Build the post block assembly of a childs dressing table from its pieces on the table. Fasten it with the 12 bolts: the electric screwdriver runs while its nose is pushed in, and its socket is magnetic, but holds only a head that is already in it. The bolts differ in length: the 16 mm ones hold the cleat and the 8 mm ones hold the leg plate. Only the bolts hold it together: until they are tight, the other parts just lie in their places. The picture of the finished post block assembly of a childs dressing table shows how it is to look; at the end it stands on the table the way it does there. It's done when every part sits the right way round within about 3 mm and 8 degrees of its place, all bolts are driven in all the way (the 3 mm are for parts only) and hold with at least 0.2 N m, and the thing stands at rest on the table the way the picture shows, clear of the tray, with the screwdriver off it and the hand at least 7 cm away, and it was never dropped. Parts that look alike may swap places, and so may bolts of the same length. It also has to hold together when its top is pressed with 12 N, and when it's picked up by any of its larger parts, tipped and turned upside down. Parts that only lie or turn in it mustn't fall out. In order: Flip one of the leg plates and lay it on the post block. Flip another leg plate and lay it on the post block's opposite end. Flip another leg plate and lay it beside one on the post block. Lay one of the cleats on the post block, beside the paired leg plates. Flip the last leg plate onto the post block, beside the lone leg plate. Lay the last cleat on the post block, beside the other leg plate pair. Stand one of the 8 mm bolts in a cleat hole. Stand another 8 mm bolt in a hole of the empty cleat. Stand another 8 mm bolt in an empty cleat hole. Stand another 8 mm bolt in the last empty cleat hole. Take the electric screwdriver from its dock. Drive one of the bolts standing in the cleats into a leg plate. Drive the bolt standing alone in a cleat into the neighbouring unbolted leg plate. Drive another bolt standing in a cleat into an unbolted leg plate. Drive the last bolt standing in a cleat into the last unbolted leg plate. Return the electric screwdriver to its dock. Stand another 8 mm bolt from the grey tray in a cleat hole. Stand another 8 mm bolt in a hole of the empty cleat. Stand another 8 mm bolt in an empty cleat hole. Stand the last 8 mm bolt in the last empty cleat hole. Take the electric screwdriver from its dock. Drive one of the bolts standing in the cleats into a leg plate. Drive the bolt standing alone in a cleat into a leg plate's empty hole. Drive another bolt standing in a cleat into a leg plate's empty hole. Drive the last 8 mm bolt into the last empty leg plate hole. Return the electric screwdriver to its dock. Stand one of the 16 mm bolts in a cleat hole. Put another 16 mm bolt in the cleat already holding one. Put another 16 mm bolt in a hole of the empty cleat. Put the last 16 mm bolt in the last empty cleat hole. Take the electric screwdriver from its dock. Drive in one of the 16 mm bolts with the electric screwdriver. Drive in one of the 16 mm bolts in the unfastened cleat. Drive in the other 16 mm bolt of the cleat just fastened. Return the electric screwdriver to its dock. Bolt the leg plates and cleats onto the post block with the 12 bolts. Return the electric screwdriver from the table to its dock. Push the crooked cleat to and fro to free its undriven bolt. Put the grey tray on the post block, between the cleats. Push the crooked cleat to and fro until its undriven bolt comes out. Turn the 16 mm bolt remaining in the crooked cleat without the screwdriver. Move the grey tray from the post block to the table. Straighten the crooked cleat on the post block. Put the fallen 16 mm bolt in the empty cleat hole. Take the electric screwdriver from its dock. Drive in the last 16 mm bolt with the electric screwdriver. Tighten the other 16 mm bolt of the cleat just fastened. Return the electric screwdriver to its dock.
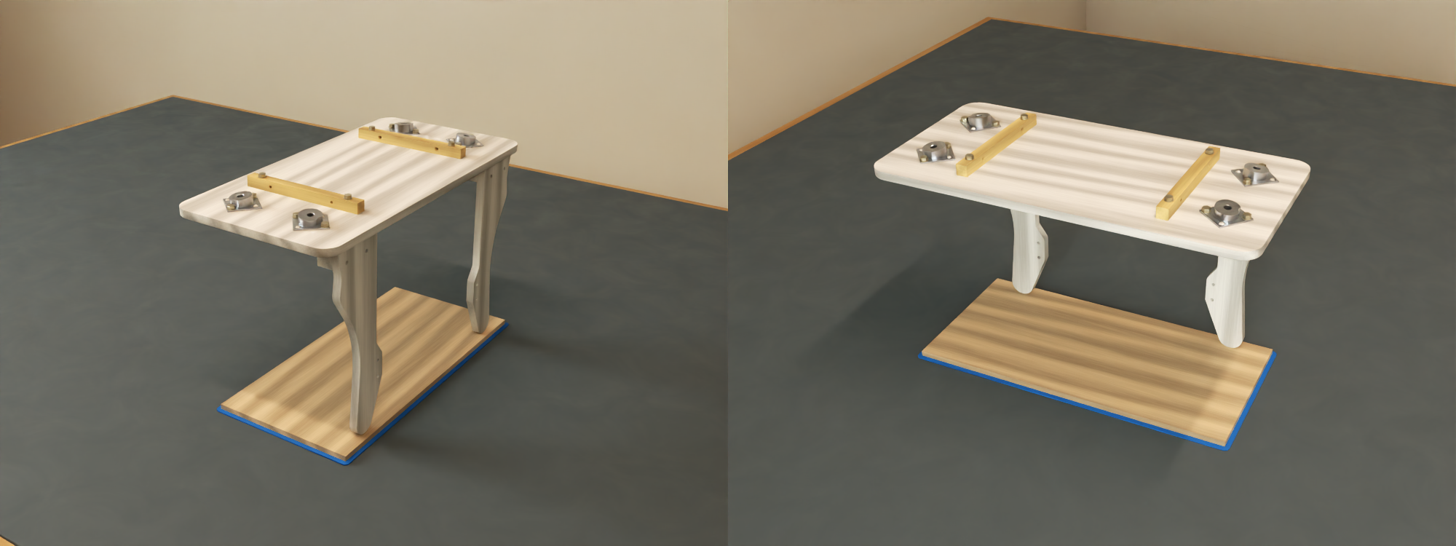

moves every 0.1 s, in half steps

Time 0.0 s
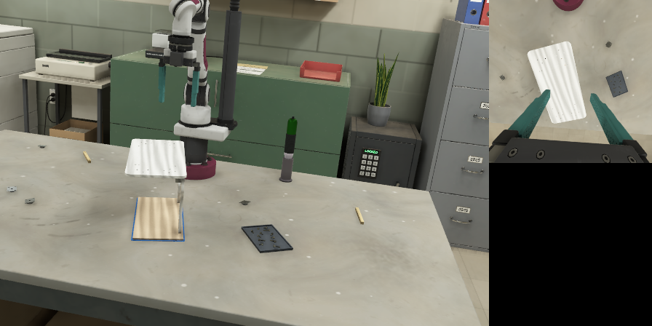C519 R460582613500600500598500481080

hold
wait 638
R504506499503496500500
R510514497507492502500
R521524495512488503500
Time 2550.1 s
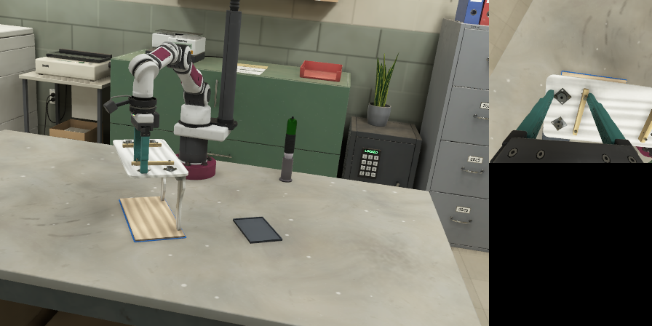C519 R442617575499600500460500592066

hold
hold
hold
hold
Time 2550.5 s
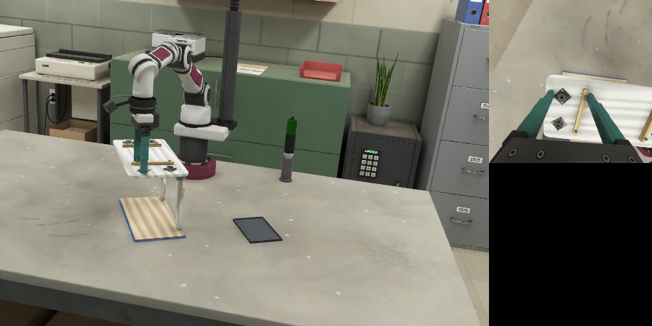C519 R442617575499600500461500592066

hold
hold
hold
hold
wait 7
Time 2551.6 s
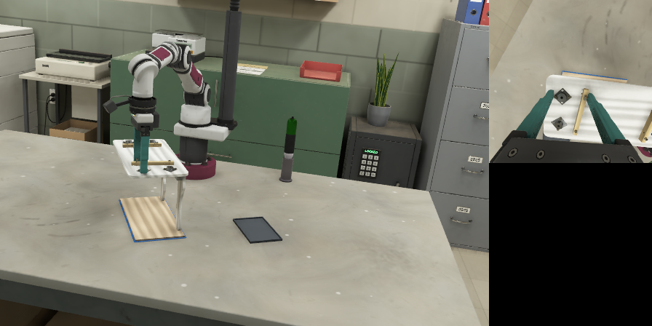C519 R442617575499600500461500592066

hold
hold
hold
hold
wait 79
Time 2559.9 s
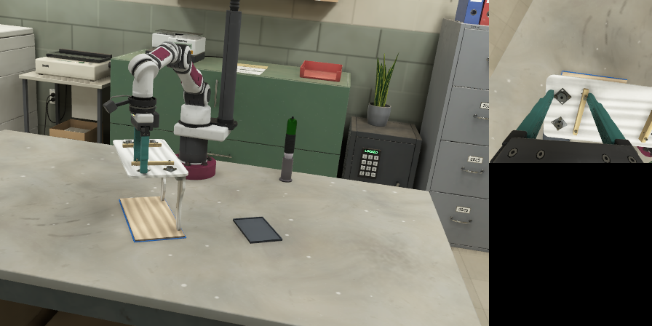C519 R442617575499600500461500592066

hold
hold
hold
hold
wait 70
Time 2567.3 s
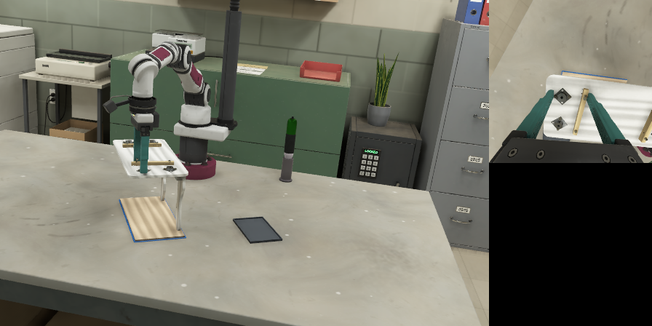C519 R442617575499600500461500592066

hold
hold
hold
hold
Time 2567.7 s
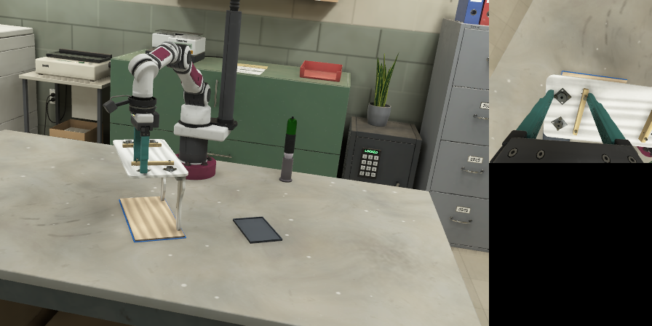C519 R442617575499600500461500592066

hold
hold
hold
hold
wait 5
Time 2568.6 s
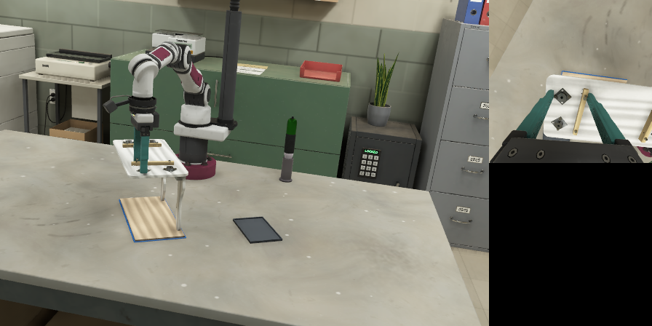C519 R442617575499600500461500592066

hold
hold
hold
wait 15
R500500503503498500514
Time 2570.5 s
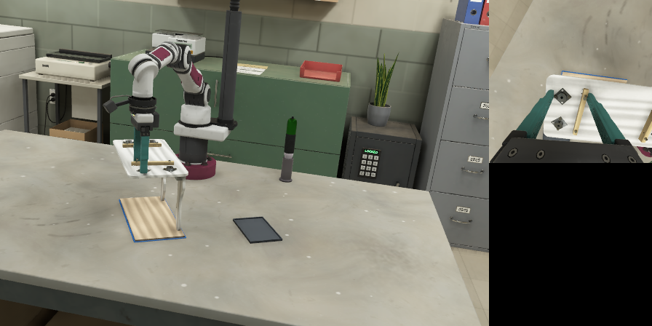C519 R442617575499600500461500592066

R500500503503498500510
hold
hold
hold
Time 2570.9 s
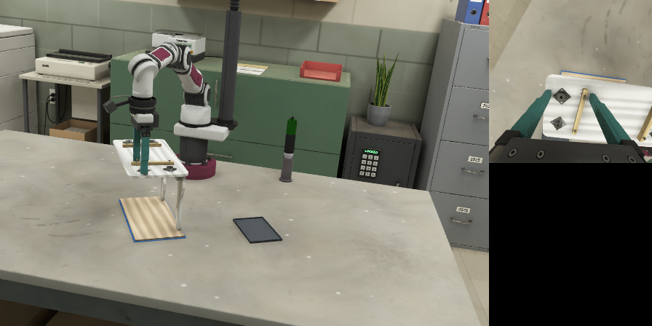C519 R442617576499600501460499592076

hold
hold
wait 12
R500494500
R500484500
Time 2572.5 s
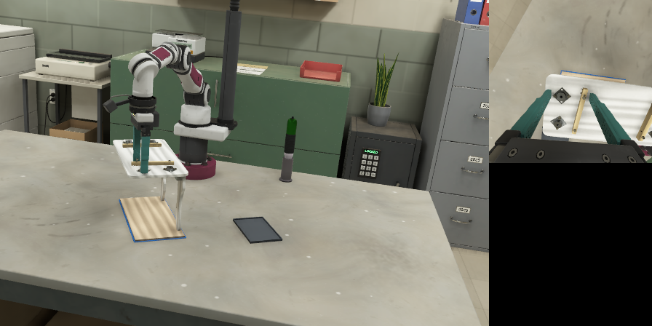C519 R442617576499600501460499592076

R500476500500498500500
R498474501500496500500
R496482505500494500500
R497492510500492500500
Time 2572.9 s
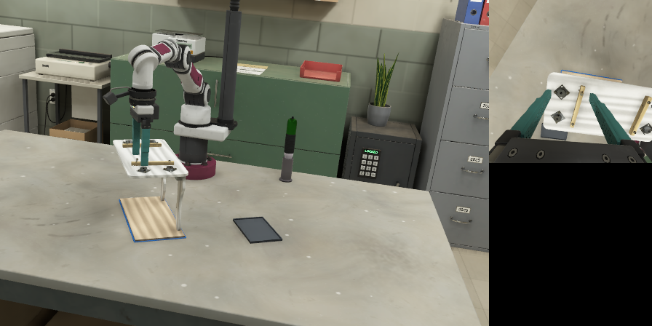C519 R442612576499600501457499590076

R499498508500494500500
hold
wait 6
R500500500500500500460
R500500500500500500460
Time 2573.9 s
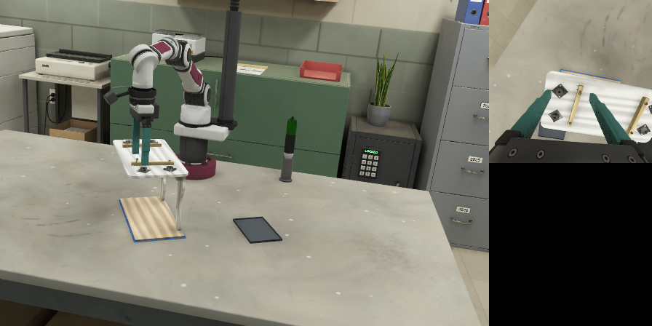C519 R442612577499600501455499590076

R500500500500500500460
R500500500500500500460
R500500500500500500460
R500500500500500500460
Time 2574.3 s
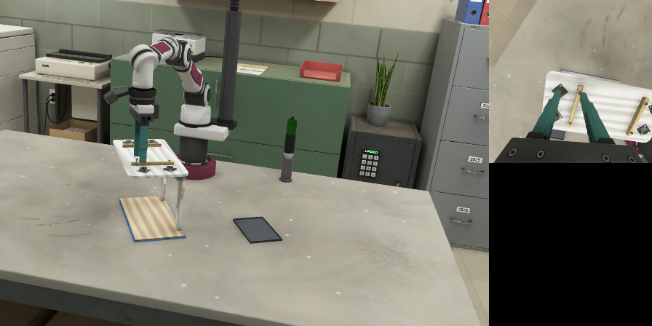C519 R442612577499600501455499590032

R500500500500500500468
hold
hold
hold
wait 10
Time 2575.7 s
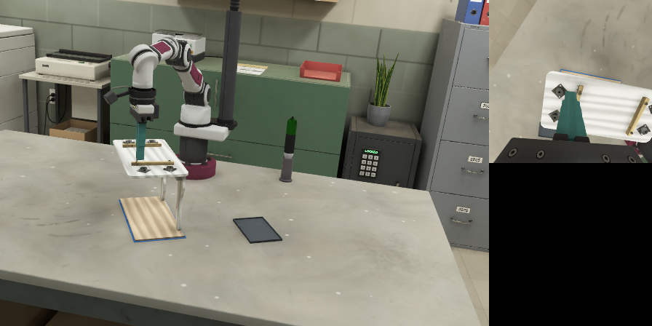C519 R442612577499600501455499590000

R499504498
R499510498
R497516500
R498518501
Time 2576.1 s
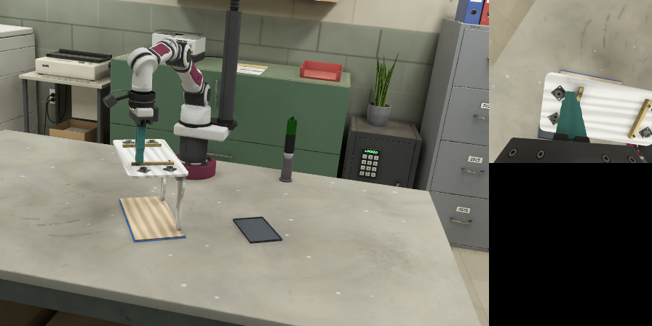C519 R441615577499600501455499590000

R501516502
R502512499
R500508500
R500506500
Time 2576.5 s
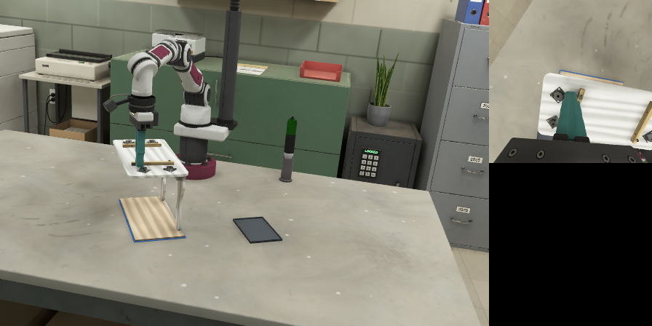C519 R441617577499600501455499590000

hold
R500502500
hold
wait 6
R500502500500500500522
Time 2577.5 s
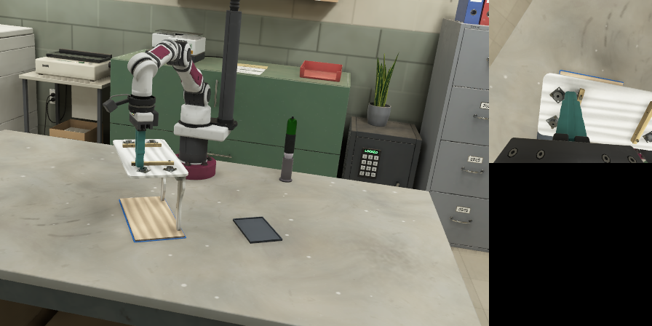C519 R441617577499600501455499590000

hold
hold
hold
hold
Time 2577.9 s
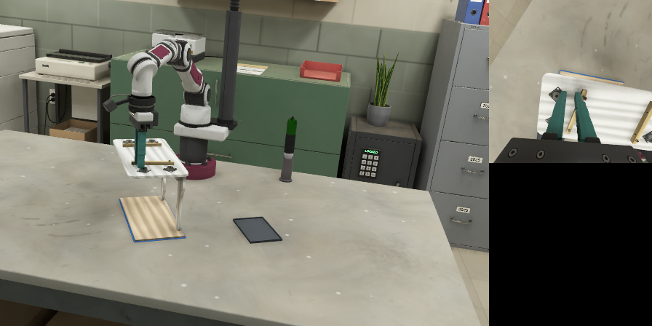C519 R441617577499600501456499590015

hold
hold
hold
hold
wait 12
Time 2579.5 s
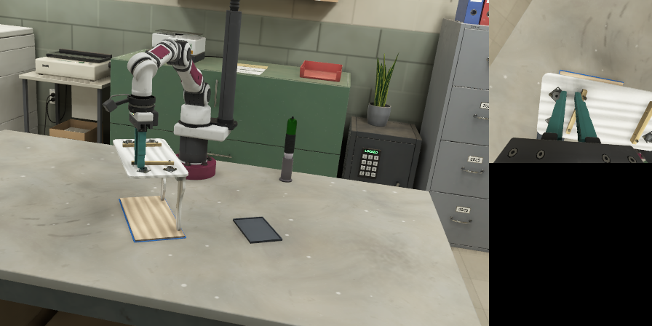C519 R441617577499600501455499590015

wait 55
R502502499500500500491
hold
hold
hold
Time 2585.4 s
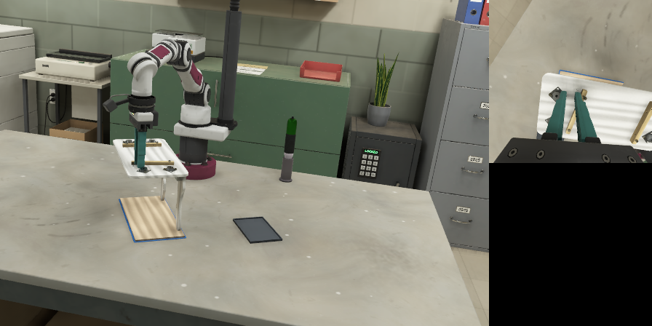C519 R441617577499600501455499589016

hold
hold
hold
hold
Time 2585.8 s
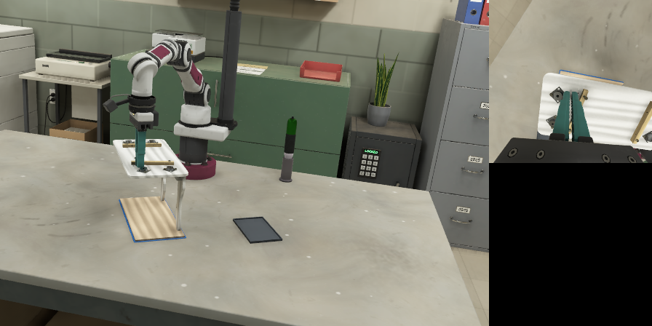C519 R441617577499600501455499589003

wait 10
R500498500
R500490500
R502480499500502500500
R502474496500504500500
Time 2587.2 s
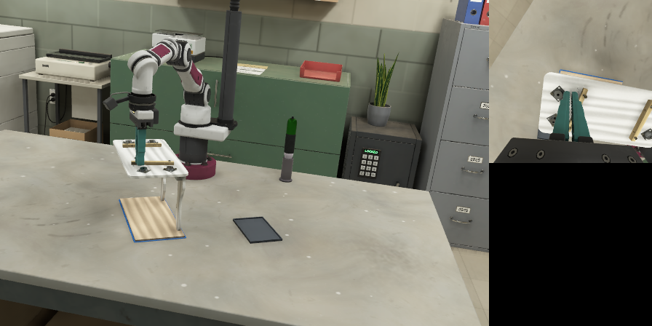C519 R442615577499600501456499590003

R502476493500506500500
R504486492500508500500
R502496493
hold
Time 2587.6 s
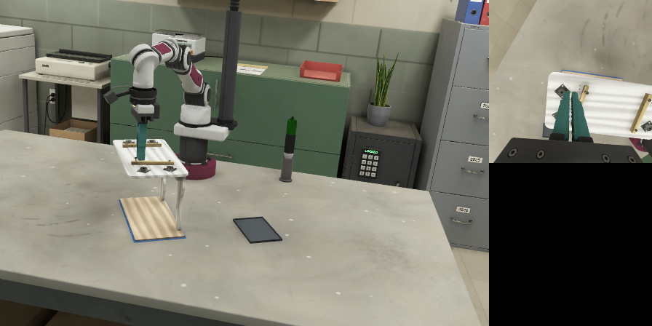C519 R442612576499600501460499592003

hold
hold
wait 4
R500500500500502500540
R500500500500502500540
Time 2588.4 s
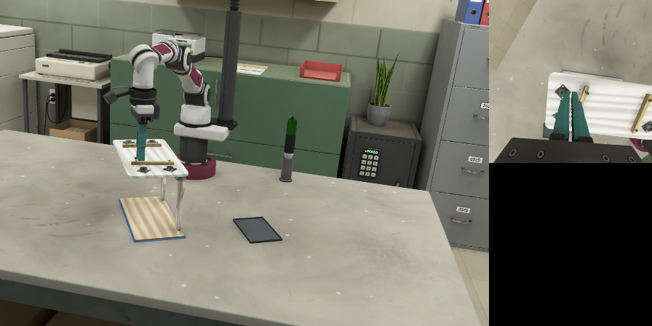C519 R442612576499600501460499592003

R500500500500500500540
R500500500500500500540
R500500500500500500540
R500500500500500500535
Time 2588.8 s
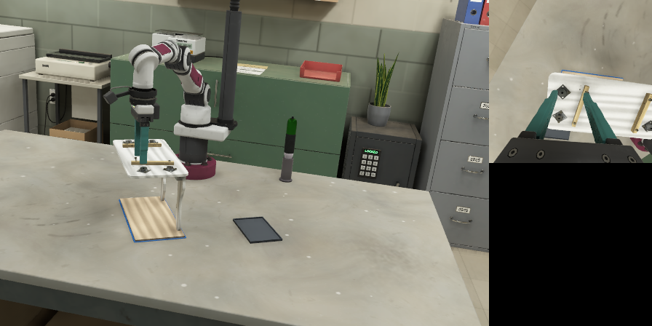C519 R442612576499600501461499592058

hold
hold
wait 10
R500502500
R500508500
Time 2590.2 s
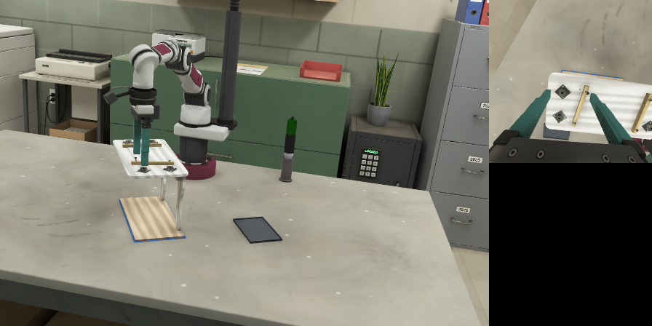C519 R442612576499600501461499592079

R500514500
R500520500
R500522500
R500518500
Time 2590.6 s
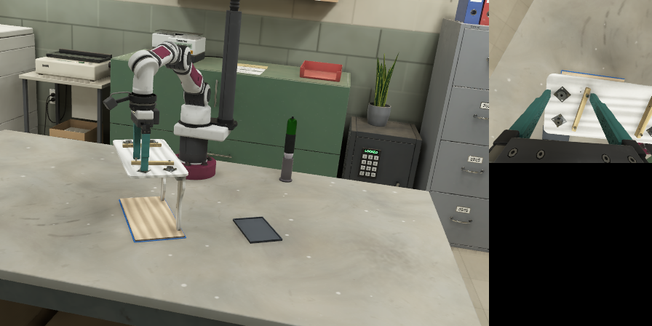C519 R442616576499600501460499592079

R500512500
R500506500
R500504500
hold
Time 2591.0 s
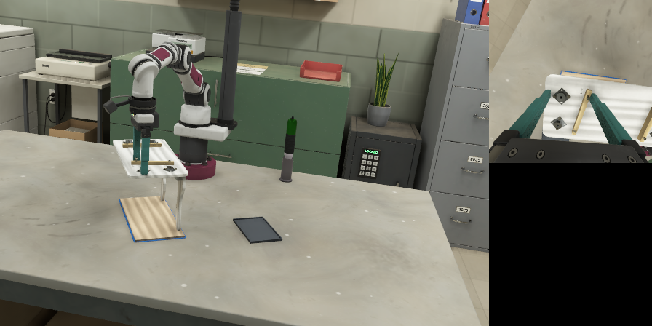C519 R442618576499600501461499592079

hold
hold
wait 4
R500500500500500500483
hold
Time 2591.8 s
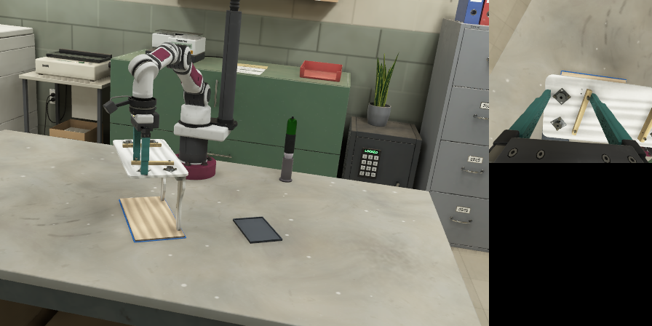C519 R442618576499600501460499592079

hold
R502500499
hold
hold
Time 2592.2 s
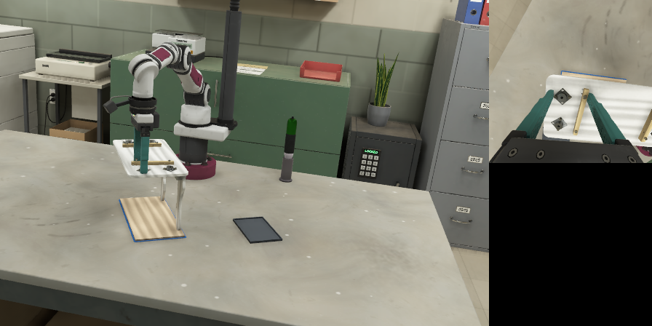C519 R442618575499600501461499592067

R501500502500498500500
R500500503500498500505
hold
hold
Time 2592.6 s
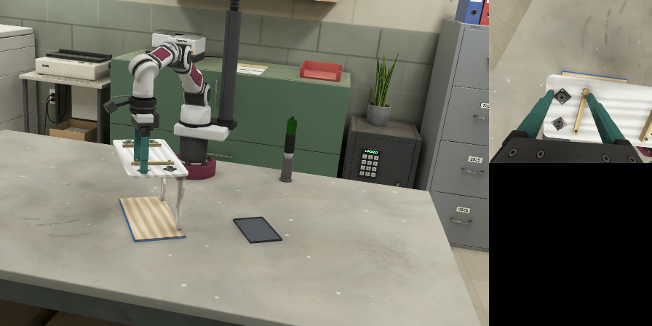C519 R442618575499600500461500592066

hold
hold
hold
hold
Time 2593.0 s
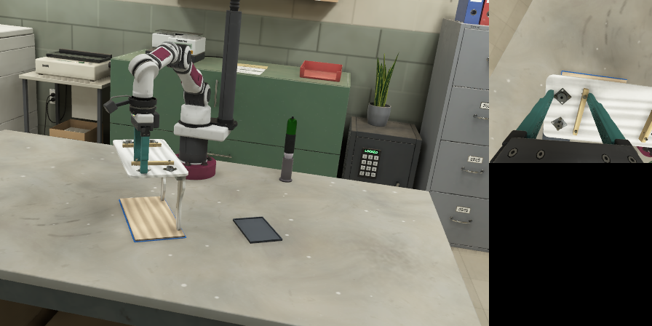C519 R442618575499600500461500592066

hold
hold
hold
hold
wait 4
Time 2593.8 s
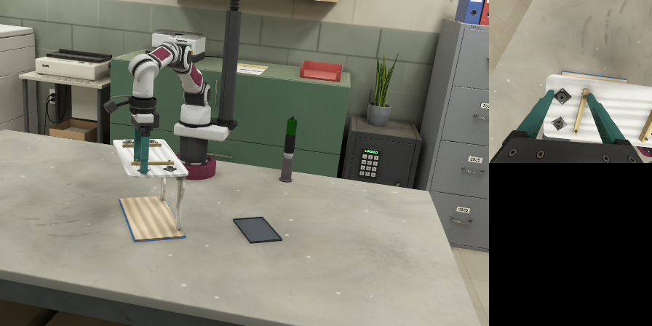C519 R442618575499600500461500592066

hold
hold
hold
hold
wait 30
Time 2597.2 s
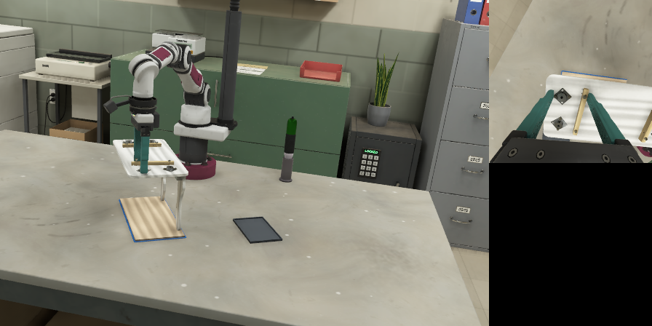C519 R442618575499600500461500592066

hold
hold
hold
hold
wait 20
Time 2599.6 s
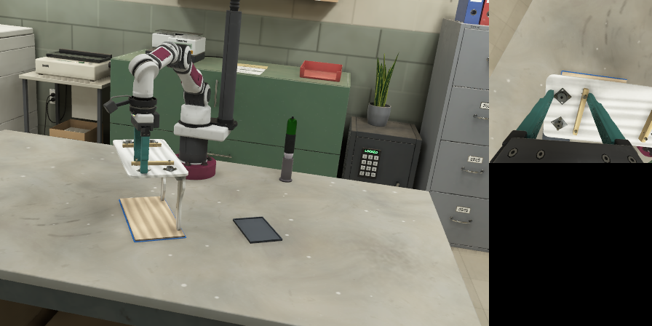C519 R442618575499600500461500592066

hold
hold
hold
hold
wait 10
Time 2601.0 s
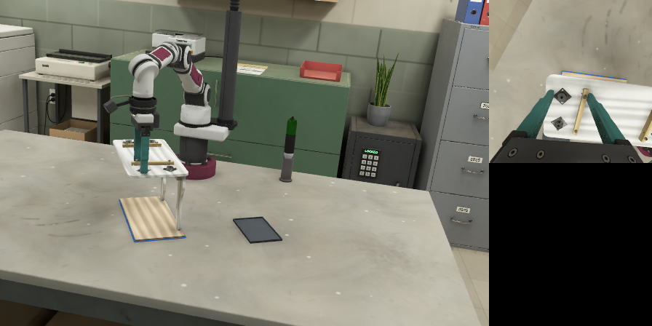C519 R442618575499600500461500592066

hold
hold
hold
hold
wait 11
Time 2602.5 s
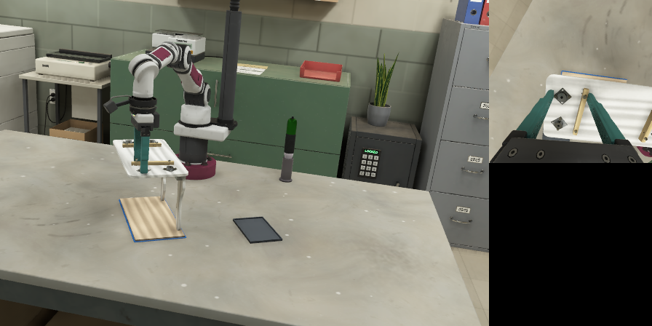C519 R442618575499600500461500592066

hold
hold
hold
hold
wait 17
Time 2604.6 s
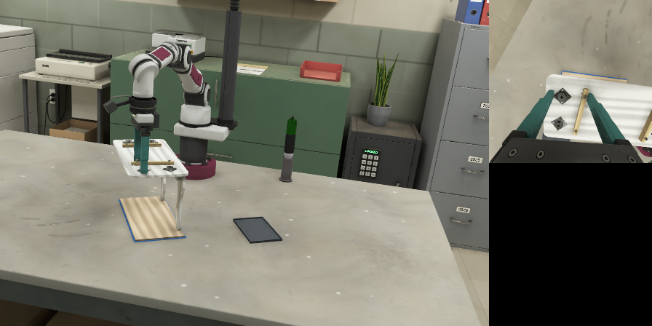C519 R442618575499600500461500592066

hold
hold
hold
hold
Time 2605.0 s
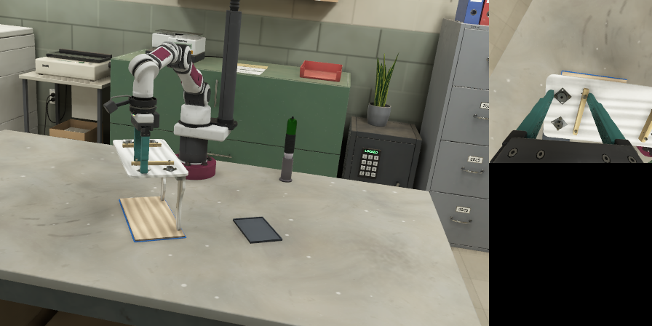C519 R442618575499600500461500592066

hold
hold
hold
hold
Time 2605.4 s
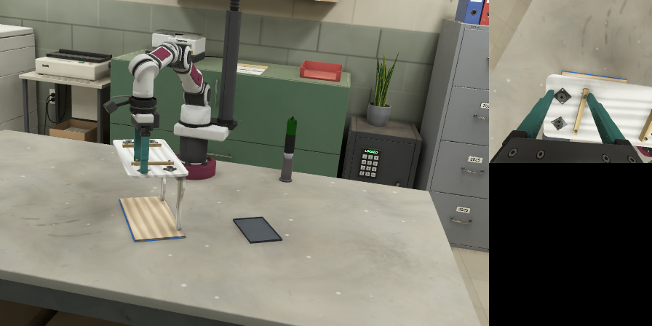C519 R442618575499600500461500592066

hold
hold
R498500501501498502514
R498500501501498502510
hold
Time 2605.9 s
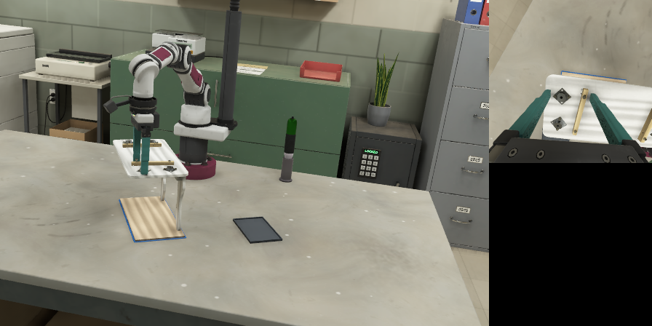C519 R442617576499600500460499592080

hold
hold
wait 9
R500496500
R500488500
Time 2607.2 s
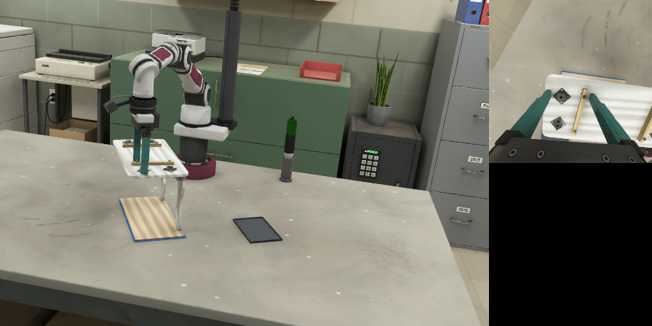C519 R442617576499600501460499592076

R500478503
R498472504500498500500
R496478505500494500500
R496490508500492500500
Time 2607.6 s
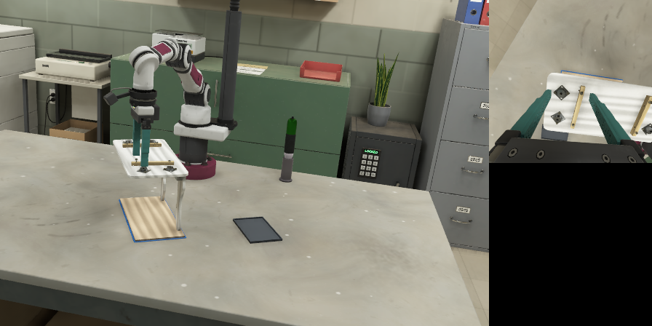C519 R442613576498600500459499591076

R498498507502494499500
hold
hold
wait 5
R500500500500500500460
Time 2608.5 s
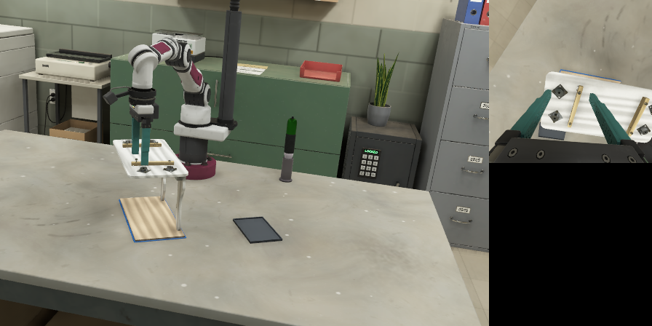C519 R441612577499600501456499590076

R500500500500500500460
R500500500500500500460
R500500500500500500460
R500500500500500500460
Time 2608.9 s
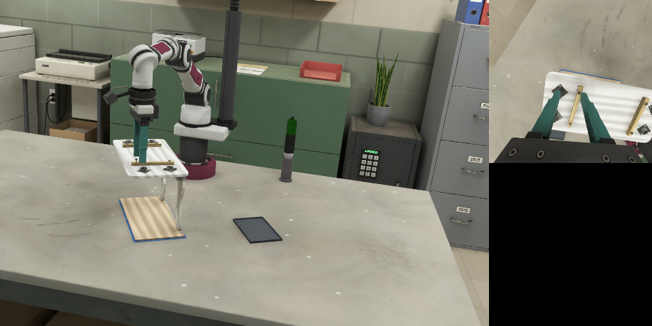C519 R441612577499600501456499590033

R500500500500500500467
hold
hold
hold
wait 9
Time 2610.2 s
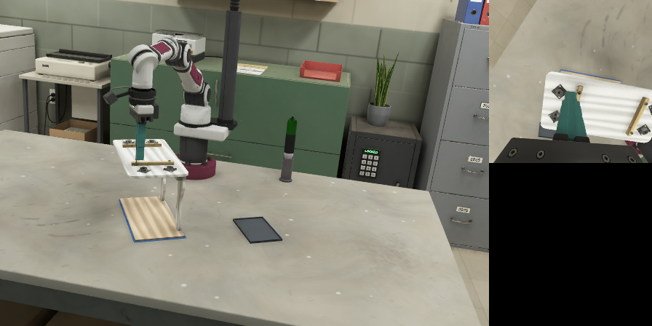C519 R441612577499600501456499590000

R500504500
R501510502
R500514500
R500518500
